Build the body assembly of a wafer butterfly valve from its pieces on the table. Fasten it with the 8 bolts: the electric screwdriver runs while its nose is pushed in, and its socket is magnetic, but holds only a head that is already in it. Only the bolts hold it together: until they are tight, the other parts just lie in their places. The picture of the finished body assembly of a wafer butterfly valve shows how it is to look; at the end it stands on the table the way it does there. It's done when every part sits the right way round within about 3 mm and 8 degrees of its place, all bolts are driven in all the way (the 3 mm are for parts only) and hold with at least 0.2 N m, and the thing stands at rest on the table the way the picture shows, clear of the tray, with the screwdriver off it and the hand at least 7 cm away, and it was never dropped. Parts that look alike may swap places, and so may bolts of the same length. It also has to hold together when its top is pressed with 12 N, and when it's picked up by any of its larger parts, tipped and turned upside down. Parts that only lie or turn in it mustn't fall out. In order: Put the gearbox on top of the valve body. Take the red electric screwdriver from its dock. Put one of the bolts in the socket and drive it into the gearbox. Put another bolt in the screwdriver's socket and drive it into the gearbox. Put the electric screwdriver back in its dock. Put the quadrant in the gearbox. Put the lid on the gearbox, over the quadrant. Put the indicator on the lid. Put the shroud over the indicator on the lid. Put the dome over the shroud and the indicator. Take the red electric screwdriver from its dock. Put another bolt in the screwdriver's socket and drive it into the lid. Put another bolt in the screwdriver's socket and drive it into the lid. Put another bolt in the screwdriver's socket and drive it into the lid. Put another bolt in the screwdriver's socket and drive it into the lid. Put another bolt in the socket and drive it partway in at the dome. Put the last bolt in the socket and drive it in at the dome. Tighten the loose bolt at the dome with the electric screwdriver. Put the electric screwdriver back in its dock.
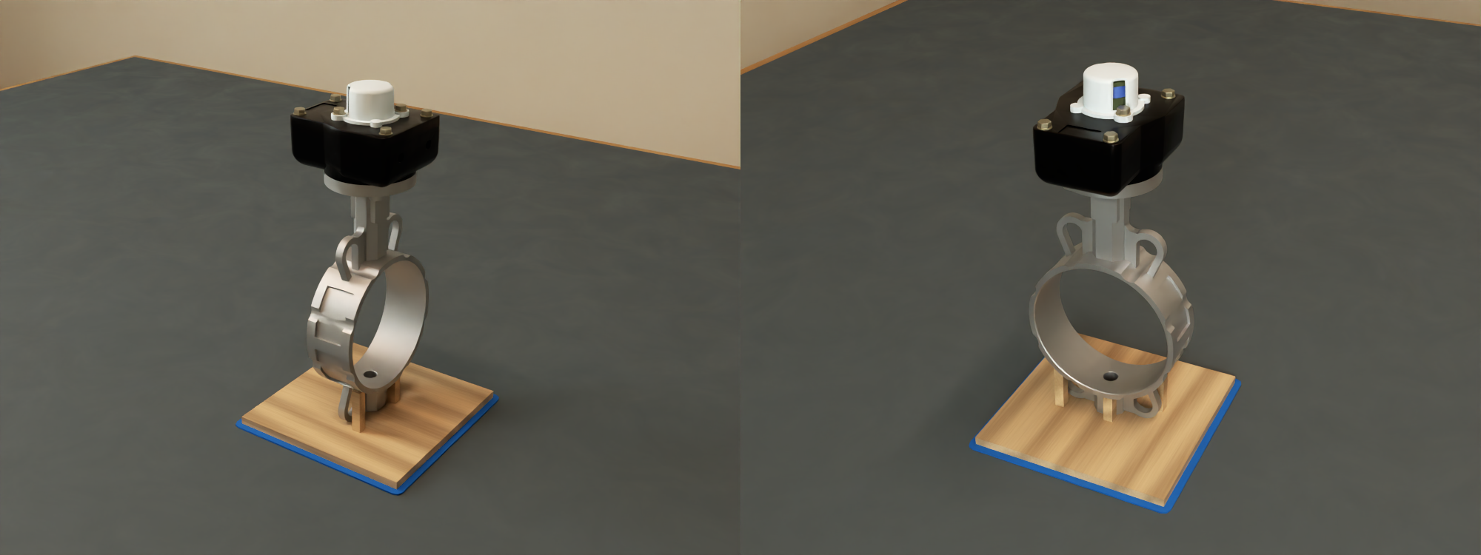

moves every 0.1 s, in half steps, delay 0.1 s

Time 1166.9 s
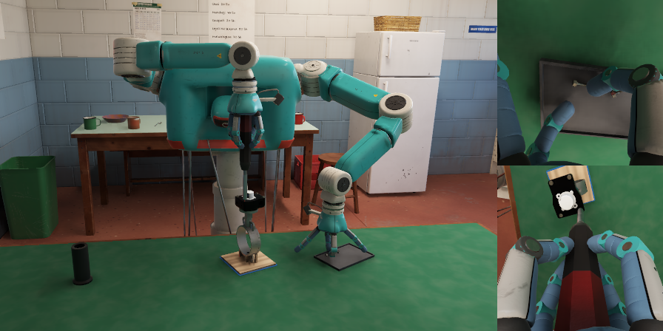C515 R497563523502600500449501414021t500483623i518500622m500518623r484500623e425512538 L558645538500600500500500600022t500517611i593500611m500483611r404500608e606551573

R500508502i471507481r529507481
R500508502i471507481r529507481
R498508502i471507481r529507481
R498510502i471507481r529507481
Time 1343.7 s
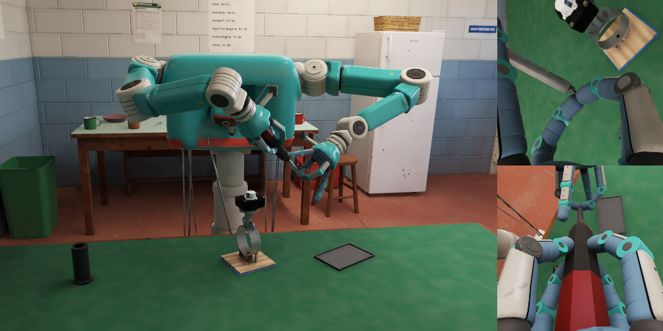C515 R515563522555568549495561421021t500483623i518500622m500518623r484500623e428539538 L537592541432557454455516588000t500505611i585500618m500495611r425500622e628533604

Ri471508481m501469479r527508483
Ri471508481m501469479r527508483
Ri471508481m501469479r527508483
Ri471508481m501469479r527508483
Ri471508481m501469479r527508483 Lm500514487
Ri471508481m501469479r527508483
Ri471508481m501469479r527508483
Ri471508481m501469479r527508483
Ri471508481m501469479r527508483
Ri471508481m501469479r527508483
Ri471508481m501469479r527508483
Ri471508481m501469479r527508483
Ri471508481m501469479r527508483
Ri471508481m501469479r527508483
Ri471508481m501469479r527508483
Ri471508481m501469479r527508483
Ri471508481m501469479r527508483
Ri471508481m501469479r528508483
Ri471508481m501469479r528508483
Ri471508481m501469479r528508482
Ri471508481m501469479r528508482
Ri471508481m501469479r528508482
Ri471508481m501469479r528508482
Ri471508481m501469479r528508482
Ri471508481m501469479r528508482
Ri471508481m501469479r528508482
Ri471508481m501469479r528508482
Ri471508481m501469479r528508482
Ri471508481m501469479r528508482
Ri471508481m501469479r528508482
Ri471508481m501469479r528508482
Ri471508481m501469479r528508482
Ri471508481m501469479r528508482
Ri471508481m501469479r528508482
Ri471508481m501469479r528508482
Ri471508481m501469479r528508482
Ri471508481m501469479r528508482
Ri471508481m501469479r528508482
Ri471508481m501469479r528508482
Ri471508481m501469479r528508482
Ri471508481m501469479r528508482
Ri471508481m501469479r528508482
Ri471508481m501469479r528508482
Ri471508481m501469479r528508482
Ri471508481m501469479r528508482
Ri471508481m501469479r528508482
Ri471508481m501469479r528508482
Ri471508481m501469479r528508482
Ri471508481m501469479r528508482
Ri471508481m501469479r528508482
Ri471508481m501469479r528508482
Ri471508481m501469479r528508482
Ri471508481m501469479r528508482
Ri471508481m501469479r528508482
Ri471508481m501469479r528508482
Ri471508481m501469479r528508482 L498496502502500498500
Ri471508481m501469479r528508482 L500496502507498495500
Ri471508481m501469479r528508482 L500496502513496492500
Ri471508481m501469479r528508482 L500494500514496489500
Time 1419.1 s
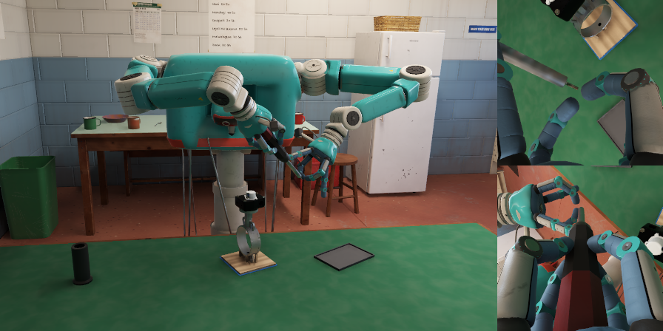C515 R515563522553570548415544531021t500483623i518500622m500518623r484500623e427534538 L537592542443573462451507587009t500511611i590500614m500489611r410500614e626531599

Rt501520488i470505479m503469479r528505481
Rt501520488i470505480m503469479r528505481
Rt501520488i470505480m503469479r528505481
Rt501520488i470505480m503469479r528505481
Rt501520488i470505480m503469479r528505481
Rt501520488i470505480m503469479r528505481
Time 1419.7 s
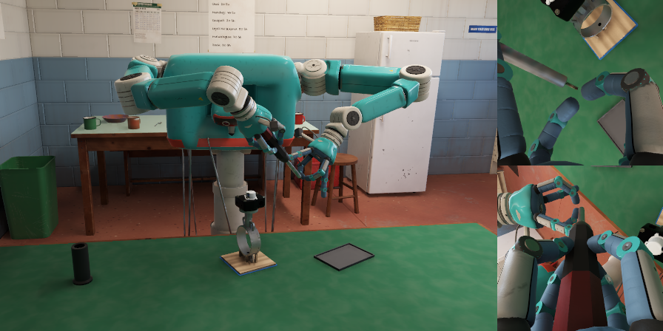C515 R515563522553570548415544531021t500483623i518500622m500518623r484500623e427534538 L537592542443573462451507587009t500511611i590500614m500489611r410500614e626531599

Rt501520488i470505480m503469479r528505481
Rt501520488i470505480m503469479r528505481
Rt501520488i470505480m503469479r528505481
Rt501520488i470505480m503469479r528505481
Rt501520488i470505480m503469479r528505481
Rt501520488i470505480m503469479r528505481
Rt501520488i470505480m503469479r528505481
Rt501520488i470505480m503469479r528505481
Rt501520488i470505480m503469479r528505481
Rt501520488i470505480m503469479r528505481
Rt501520488i470505480m503469479r528505481
Rt501520488i470505480m503469479r528505481
Rt501520488i470505480m503469479r528505481
Rt501520488i470505480m503469479r528505481
Rt501520488i470505480m503469479r528505481
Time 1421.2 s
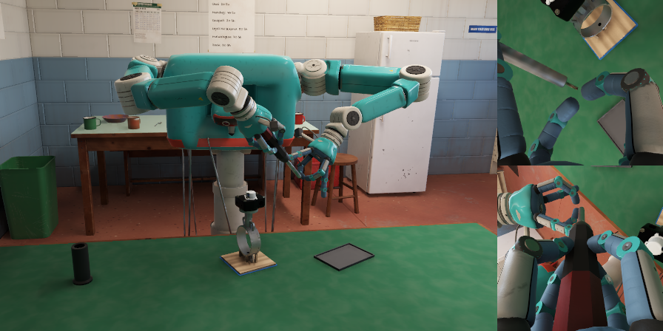C515 R515563522553570548415544531021t500483623i518500622m500518623r484500623e427534538 L537592542443573462451507587009t500511611i590500614m500489611r410500614e626531599

Rt501520488i470505480m503469479r528505481
Rt501520488i470505480m503469479r528505481
Rt501520488i470505481m503469479r528505481
Rt501520488i470505481m503469479r528505481
Rt501520488i470505480m503469479r528505481
Rt501520488i470505480m503469479r528505481
Rt501520488i470505480m503469479r528505481
Rt501520488i470505480m503469479r528505481
Rt501520488i470505480m503469479r528505481
Rt501520488i470505480m503469479r528505481
Rt501520488i470505480m503469479r528505481
Rt501520488i470505480m503469479r528505481
Rt501520488i470505480m503469479r528505481
Rt501520488i470505480m503469479r528505481
Rt501520488i470505480m503469479r528505481
Rt501520488i470505480m503469479r528505481
Rt501520488i470505480m503469479r528505481
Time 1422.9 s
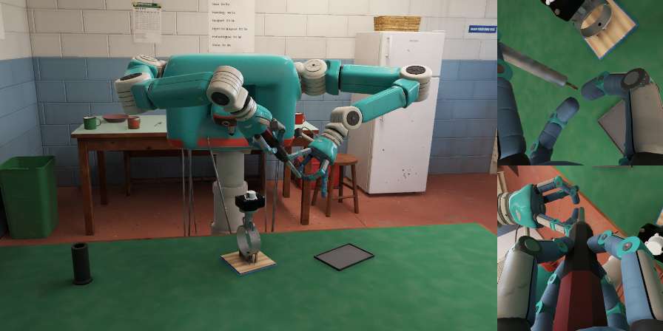C515 R515563522553570548415544531021t500483623i518500622m500518623r484500623e427534538 L537592542443573462451507587009t500511611i590500614m500489611r410500614e626531599

Rt501520488i470505480m503469479r528505481
Rt501520488i470505480m503469479r528505481
Rt501520488i470505480m503469479r528505481
Rt501520488i470505480m503469479r528505481
Rt501520488i470505480m503469479r528505481
Rt501520488i470505480m503469479r528505481
Rt501520488i470505480m503469479r528505481
Rt501520488i470505480m503469479r528505481
Rt501520488i470505480m503469479r528505481
Rt501520488i470505481m503469479r528505481
Rt501520488i470505481m503469479r528505481
Rt501520488i470505480m503469479r528505481
Rt501520488i470505480m503469479r528505481
Rt501520488i470505480m503469479r528505481
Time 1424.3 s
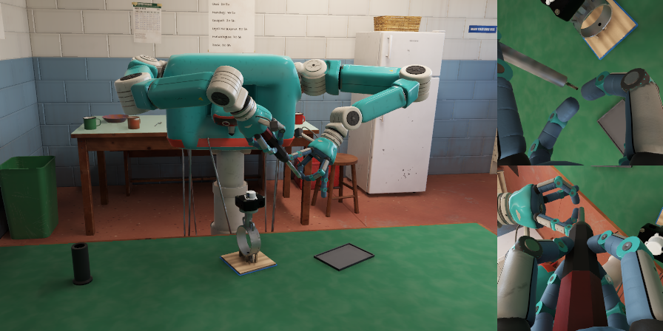C515 R515563522553570548415544531021t500483623i518500622m500518623r484500623e427534538 L537592542443573462451507587009t500511611i590500614m500489611r410500614e626531599

Rt501520488i470505480m503469479r528505481
Rt501520488i470505481m503469479r528505481
R499494504498500500500t501520488i470505481m503469479r528505481 L501494504
R494488509492500510500t501520488i470505480m503469479r528505481e491476497 L508486513
R489482516483500519500t501520488i470505480m503469479r528505481 L514476522
R485478521478500524500t501520488i470505480m503469479r528505481 L516472524
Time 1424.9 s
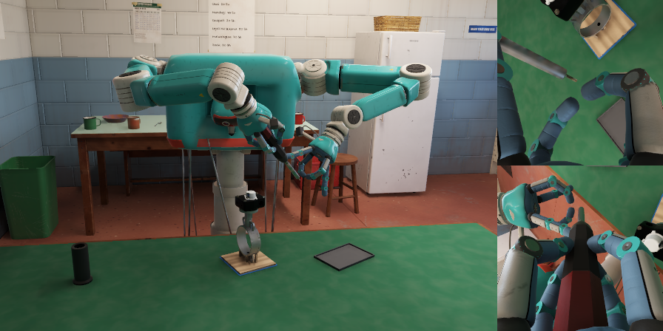C515 R514562523550574545413541529021t500483623i518500622m500518623r484500623e426533537 L539591544443573462451507587009t500511611i590500614m500489611r410500614e627530600

R484478523476498525500t501520488i470505480m503469479r528505481e494444499 L514474520
R483476521474498527500t501520488i470505480m503469479r528505481e497410505 L506484511
R486476523474500527500t501520488i470505480m503469479r528505481e505372517 L501494506
R484478523476500527500t501520488i470505480m503469478r528505481e516364532
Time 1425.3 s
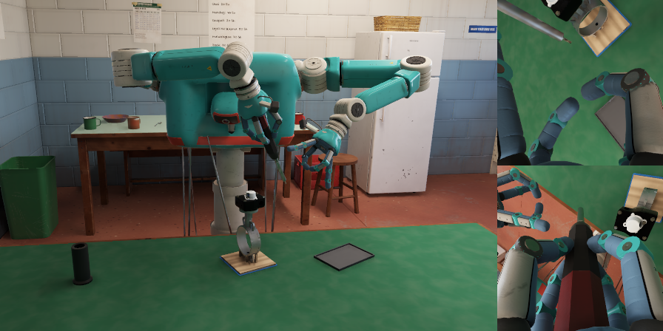C515 R510559527534589530406528521021t500483623i518500622m500518623r484500623e425518537 L541587547443573462451507587009t500511611i590500614m500489611r410500614e628524605

R483472521476500525500t501520488i470505480m503469478r528505481e526370544
R483474521476500527500t501520488i470505480m503469478r528505481e536382553
R481478522476500527500t501520488i470505480m503469478r528505481e543396559
R486484523476500527500t501520488i470505480m503469478r528505481e550408566
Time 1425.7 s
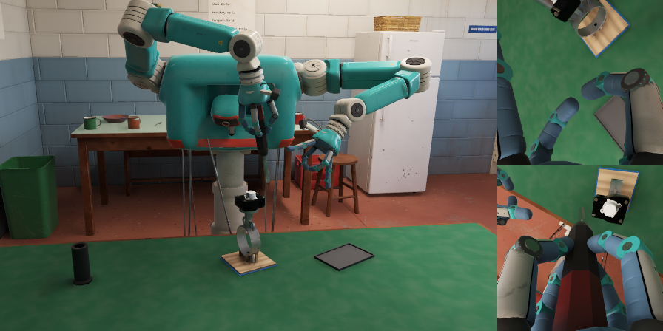C515 R506555531513599511402511518021t500483623i518500622m500517622r484500623e432486549 L541587547443573462451507587009t500511611i590500614m500489611r410500614e628525605

R487496521478500524500t501520488i470505480m503469478r528505481e552430564
R492508512486500515500t501520488i470505480m503469478r528505481
R496516503495500505500t501520488i470505480m503469478r528505481e519492513
R498512498t501520488i470505480m503469479r528505481
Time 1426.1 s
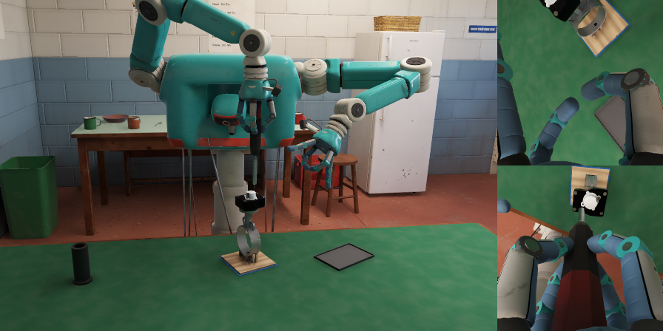C515 R504557534501600501402501517021t500483623i518500622m500517622r484500623e439477557 L541587547443573462451507587009t500511611i590500614m500489611r410500614e628525605

Rt501520488i470505480m503469479r528505481
Rt501520488i470505480m503469478r528505481
Rt501520488i470505480m503469478r528505481
Rt501520488i470505480m503469479r528505481
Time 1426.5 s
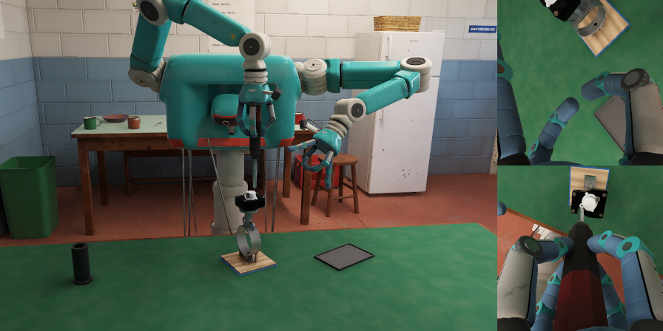C515 R504558533501600501402501517021t500483623i518500622m500517622r484500623e440477558 L541587547443573462451507587009t500511611i590500614m500489611r410500614e628525605

Rt501520488i470505480m503469479r528505481
Rt501520488i470505480m503469479r528505481
Rt501520488i470505480m503469478r528505481
Rt501520488i470505480m503469478r528505481
Rt501520488i470505480m503469479r528505481
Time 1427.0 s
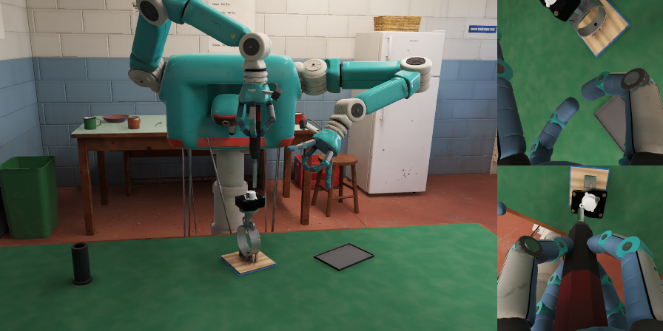C515 R504558533501600501402501517021t500483623i518500622m500517622r484500623e440477558 L541587547443573462451507587009t500511611i590500614m500489611r410500614e628525605

Rt501520488i470505480m503469479r528505481
Rt501520488i470505480m503469479r528505481
Rt501520488i470505480m503469479r528505481
Rt501520488i470505480m503469479r528505481
Rt501520488i470505480m503469479r528505481
Rt501520488i470505480m503469479r528505481
Rt501520488i470505480m503469479r528505481
Rt501520488i470505480m503469479r528505481
Rt501520488i470505480m503469479r528505481
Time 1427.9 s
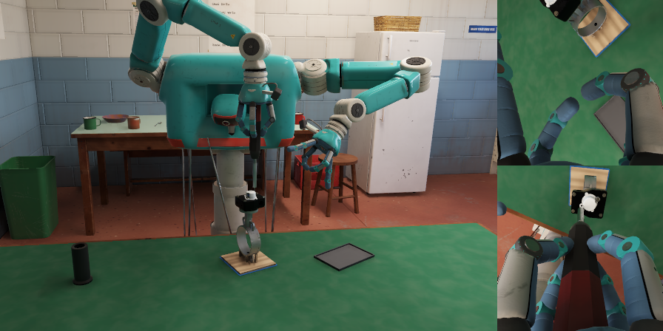C515 R504558533501600501402501517021t500483623i518500622m500517622r484500623e440477558 L541587547443573462451507587009t500511611i590500614m500489611r410500614e628525605

Rt501520488i470505480m503469479r528505481
Rt501520488i470505480m503469479r528505481
Rt501520488i470505480m503469479r528505481
Rt501520488i470505480m503469479r528505481
Rt501520488i470505480m503469479r528505481
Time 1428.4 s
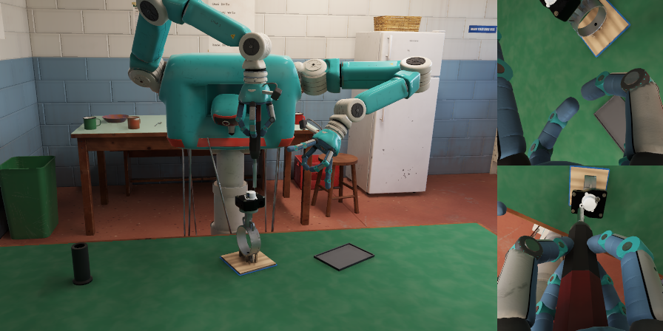C515 R504558533501600501402501517021t500483623i518500622m500517622r484500623e440477558 L541587547443573462451507587009t500511611i590500614m500489611r410500614e628525605

Rt501520488i470505480m503469479r528505481
Rt501520488i470505480m503469479r528505481
Rt501520488i470505480m503469479r529505481
Rt501520488i470505480m503469479r529505481
Rt501520488i470505480m503469479r529505481
Rt501520488i470505480m503469479r529505481
Rt501520488i470505480m503469479r529505481
Rt501520488i470505480m503469479r529505481
Rt501520488i470504480m503469479r529505481
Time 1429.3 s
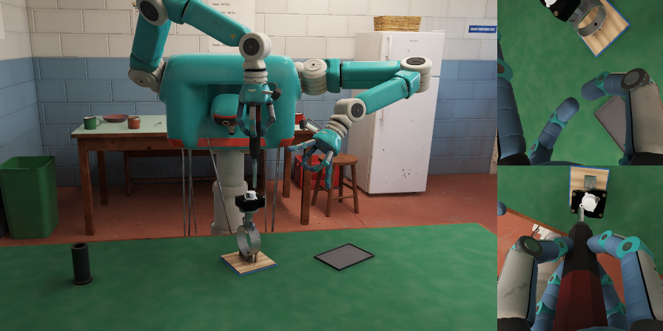C515 R504558533501600501402501517021t500483623i518500622m500517622r484500623e440477558 L541587547443573462451507587009t500511611i590500614m500489611r410500614e628525605

Rt501520488i470504480m503469479r529505481
Rt501520488i470504480m503469479r529505481
Rt501520488i470504480m503469479r529505481
Rt501520488i470504480m503469479r529505481
Rt501520488i470504480m503469479r529505481
Rt501520488i470504480m503469479r529505481
Rt501520488i470504480m503469479r529505481
Rt501520488i470504480m503469479r529505481
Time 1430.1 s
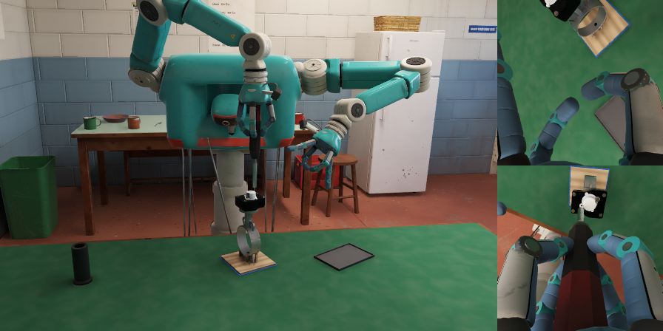C515 R504558533501600501402501517021t500483623i518500622m500517622r484500623e440477558 L541587547443573462451507587009t500511611i590500614m500489611r410500614e628525605

Rt501520488i470504480m503469479r529505481
Rt501520488i470504480m503469479r529505481
Rt501520488i470504480m503469479r529504481
Rt501520488i470504480m503469479r529504481
Rt501520488i470504480m503469479r529504481
Rt501520488i470504480m503469479r529504481
R498498502t501520488i470504480m503469479r529504481
R498502500t501520488i470504480m503469479r529504481
